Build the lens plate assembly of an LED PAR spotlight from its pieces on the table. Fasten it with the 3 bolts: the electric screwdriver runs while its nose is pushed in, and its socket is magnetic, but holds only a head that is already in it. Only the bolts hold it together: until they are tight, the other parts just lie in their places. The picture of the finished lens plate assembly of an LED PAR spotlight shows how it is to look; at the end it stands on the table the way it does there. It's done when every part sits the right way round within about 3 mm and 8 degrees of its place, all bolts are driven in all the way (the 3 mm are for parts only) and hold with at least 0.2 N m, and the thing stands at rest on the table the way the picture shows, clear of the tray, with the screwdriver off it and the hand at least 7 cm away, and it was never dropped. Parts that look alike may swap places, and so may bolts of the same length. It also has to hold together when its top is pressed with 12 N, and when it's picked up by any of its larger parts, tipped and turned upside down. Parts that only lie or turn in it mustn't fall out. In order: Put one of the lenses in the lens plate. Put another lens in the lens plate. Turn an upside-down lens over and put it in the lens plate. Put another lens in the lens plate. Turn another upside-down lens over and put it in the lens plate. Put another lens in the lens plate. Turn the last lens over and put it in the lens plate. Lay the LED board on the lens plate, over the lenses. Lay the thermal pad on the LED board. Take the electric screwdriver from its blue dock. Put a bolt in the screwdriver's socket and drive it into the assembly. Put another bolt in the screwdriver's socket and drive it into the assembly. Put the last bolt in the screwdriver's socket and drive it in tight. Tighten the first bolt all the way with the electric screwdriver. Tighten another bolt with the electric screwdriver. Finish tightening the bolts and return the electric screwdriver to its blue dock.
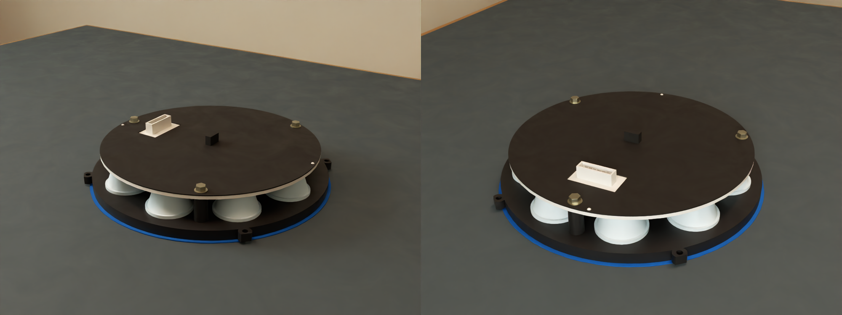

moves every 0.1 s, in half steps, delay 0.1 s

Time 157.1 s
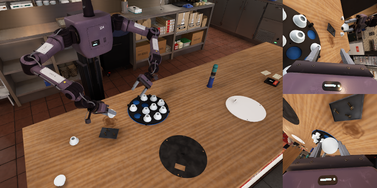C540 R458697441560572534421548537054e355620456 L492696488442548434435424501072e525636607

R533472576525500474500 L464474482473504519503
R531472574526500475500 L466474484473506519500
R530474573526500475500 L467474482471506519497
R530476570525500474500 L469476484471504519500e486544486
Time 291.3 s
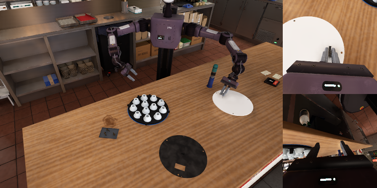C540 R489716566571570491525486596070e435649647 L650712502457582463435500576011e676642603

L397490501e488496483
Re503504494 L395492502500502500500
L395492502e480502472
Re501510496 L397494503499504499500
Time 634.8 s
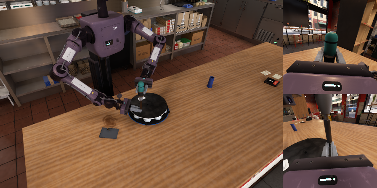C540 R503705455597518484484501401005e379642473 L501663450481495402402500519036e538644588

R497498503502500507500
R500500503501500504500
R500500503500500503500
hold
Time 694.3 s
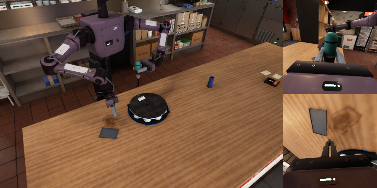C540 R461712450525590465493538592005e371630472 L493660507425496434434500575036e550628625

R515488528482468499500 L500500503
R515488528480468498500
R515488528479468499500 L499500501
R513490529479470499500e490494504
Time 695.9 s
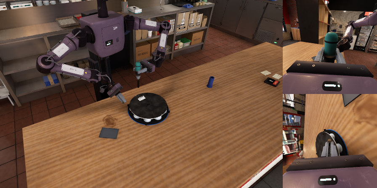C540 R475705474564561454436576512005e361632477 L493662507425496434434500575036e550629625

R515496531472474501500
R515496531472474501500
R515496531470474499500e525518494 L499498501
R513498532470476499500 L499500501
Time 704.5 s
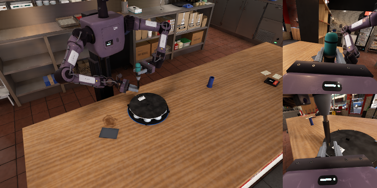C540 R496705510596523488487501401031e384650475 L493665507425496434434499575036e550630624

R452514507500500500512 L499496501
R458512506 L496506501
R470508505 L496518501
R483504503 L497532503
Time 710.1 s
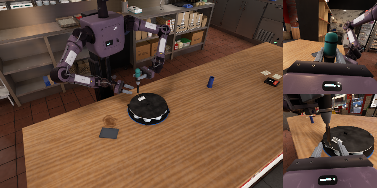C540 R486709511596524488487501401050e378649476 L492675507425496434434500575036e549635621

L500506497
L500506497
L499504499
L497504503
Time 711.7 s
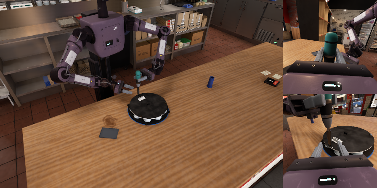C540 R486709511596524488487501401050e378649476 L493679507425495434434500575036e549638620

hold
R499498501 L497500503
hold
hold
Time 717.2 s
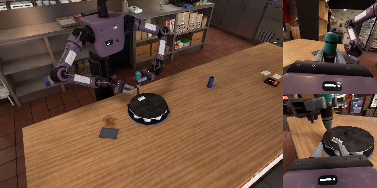C540 R486708511596524488487501401050e377649476 L493680507425495434434500575036e548637619

hold
hold
L499506501
hold
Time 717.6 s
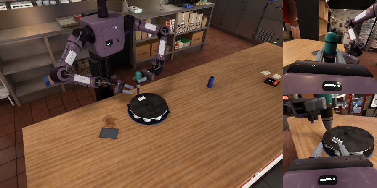C540 R486708511596524488487501401050e377649476 L493681507425496434434500575036e548638619

hold
hold
L499506501
hold
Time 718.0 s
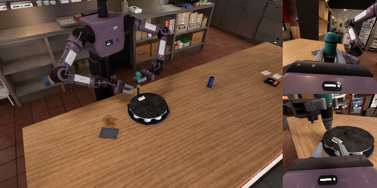C540 R486708511596524488487501401050e377649476 L493681507425496434434500575036e548638619

hold
hold
L499506501
hold
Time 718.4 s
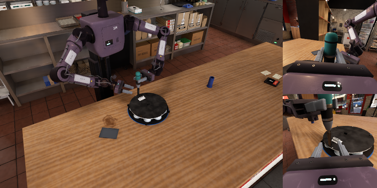C540 R486708511596524488487501401050e377649476 L493681507425496434434500575036e548638618

hold
hold
hold
hold
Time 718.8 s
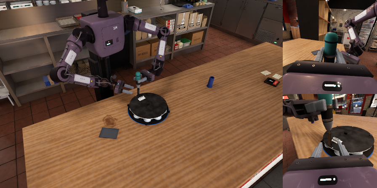C540 R486708511596524488487501401050e377649476 L493681507425496434434500575036e548638618

hold
hold
hold
hold
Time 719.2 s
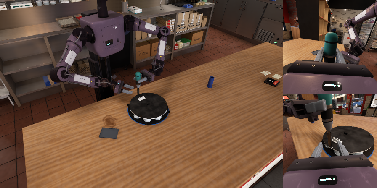C540 R486708511596524488487501401050e377649476 L493682507425496434434500575036e548638618

hold
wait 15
L499504501
hold
hold
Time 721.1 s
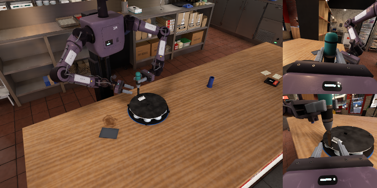C540 R486708511596524488487501401050e377649476 L493682507425496434434500575036e548638618

L499504501
hold
L499506501
hold
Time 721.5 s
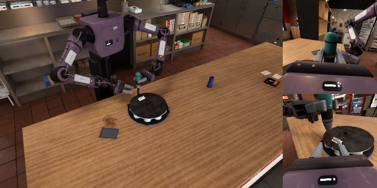C540 R486708511596524488487501401050e377649476 L493682507425496434434500575036e548638618

hold
hold
L499504501
hold
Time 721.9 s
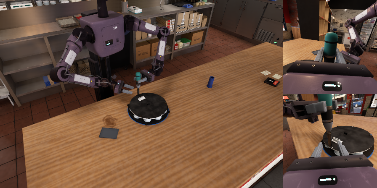C540 R486708511596524488487501401050e377649476 L493682507425495434434500575036e548638618

L497506500
hold
hold
L499506501
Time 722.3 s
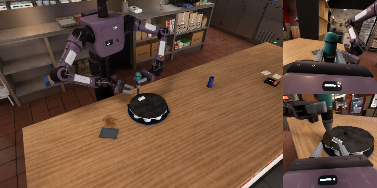C540 R486708511596524488487501401050e377649476 L493682507425496434434500575036e548638618

hold
hold
L499506501
hold
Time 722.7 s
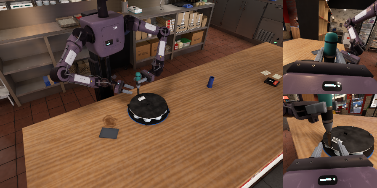C540 R486708511596524488487501401050e377649476 L493682507425496434434500575036e548639618

hold
L499508501
hold
hold
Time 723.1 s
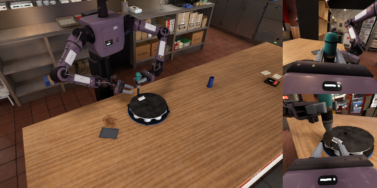C540 R486708511596524488487501401050e377649476 L493683507425495434434500576036e548639618

hold
L499508501
hold
L499510501
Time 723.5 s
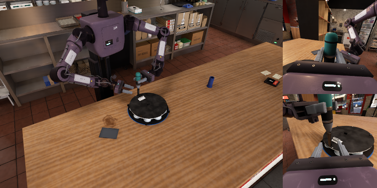C540 R486708511596524488487501401050e377649476 L493683507425495435434500576036e548639618

hold
hold
hold
hold
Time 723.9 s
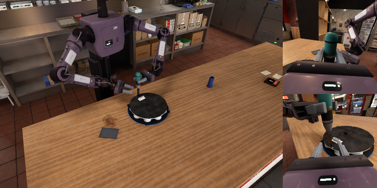C540 R486708511596524488487501401050e377649476 L493683507425495435434500576036e548639618

hold
hold
hold
hold
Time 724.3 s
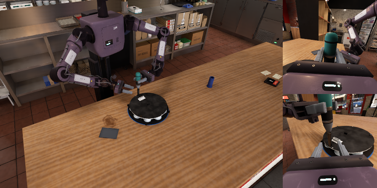C540 R486708511596524488487501401050e377649476 L493683507425495435434500576036e548639618

hold
hold
hold
hold
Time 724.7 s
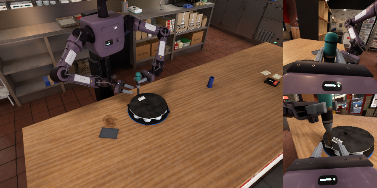C540 R486708511596524488487501401050e377649476 L493683507425495435434500576036e548639618

hold
hold
hold
hold
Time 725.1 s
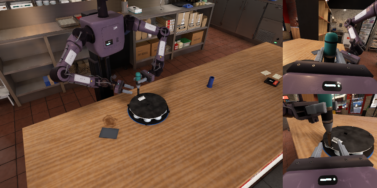C540 R486708511596524488487501401050e377649476 L493683507425495435434500576036e548639618

hold
hold
hold
hold
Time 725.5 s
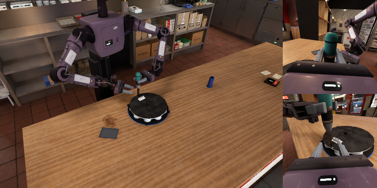C540 R486708511596524488487501401050e377649476 L493683507425495435434500576036e548639618

hold
hold
hold
hold
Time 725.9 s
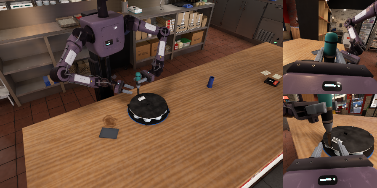C540 R486708511596524488487501401050e377649476 L493683507425495435434500576036e548639618

hold
hold
hold
hold
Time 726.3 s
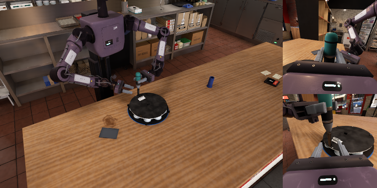C540 R486708511596524488487501401050e377649476 L493683507425495435434500576036e548639618

hold
hold
hold
hold
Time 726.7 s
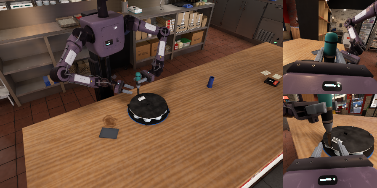C540 R486708511596524488487501401050e377649476 L493683507425495435434500576036e548639618

hold
hold
hold
hold
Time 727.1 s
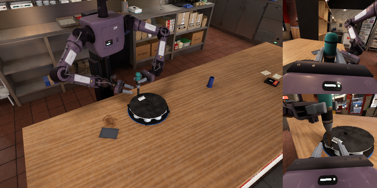C540 R486708511596524488487501401050e377649476 L493683507425495435434500576036e548639618

hold
hold
hold
hold
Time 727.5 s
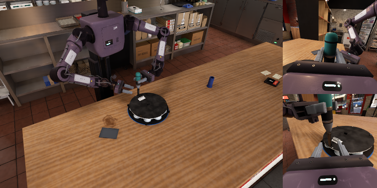C540 R486708511596524488487501401050e377649476 L493683507425495435434500576036e548639618

hold
hold
hold
hold
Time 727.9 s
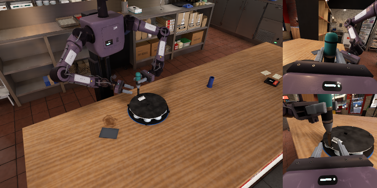C540 R486708511596524488487501401050e377649476 L493683507425495435434500576036e548639618

hold
hold
hold
hold
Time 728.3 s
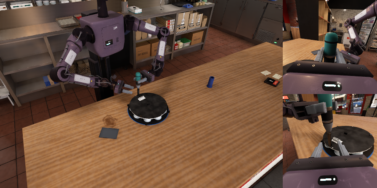C540 R486708511596524488487501401050e377649476 L493683507425495435434500576036e548639618

hold
hold
hold
hold
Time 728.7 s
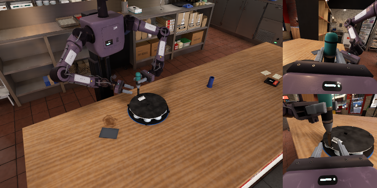C540 R486708511596524488487501401050e377649476 L493683507425495435434500576036e548639618

hold
hold
hold
hold
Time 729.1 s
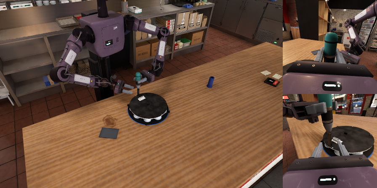C540 R486708511596524488487501401050e377649476 L493683507425495435434500576036e548639618

hold
hold
hold
hold
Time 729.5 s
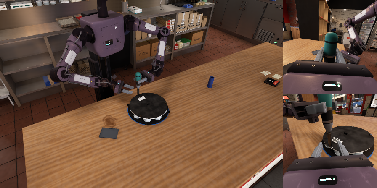C540 R486708511596524488487501401050e377649476 L493683507425495435434500576036e548639618

hold
hold
hold
hold
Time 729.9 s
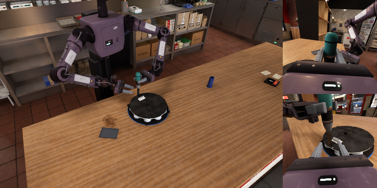C540 R486708511596524488487501401050e377649476 L493683507425495435434500576036e548639618

hold
hold
hold
hold
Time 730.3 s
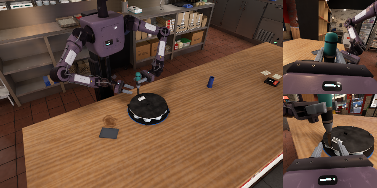C540 R486708511596524488487501401050e377649476 L493683507425495435434500576036e548639618

hold
hold
hold
hold
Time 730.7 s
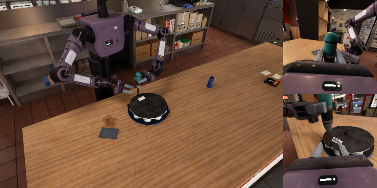C540 R486708511596524488487501401050e377649476 L493683507425495435434500576036e548639618

hold
hold
hold
hold
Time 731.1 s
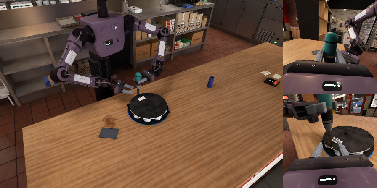C540 R486708511596524488487501401050e377649476 L493683507425495435434500576036e548639618

hold
hold
hold
hold
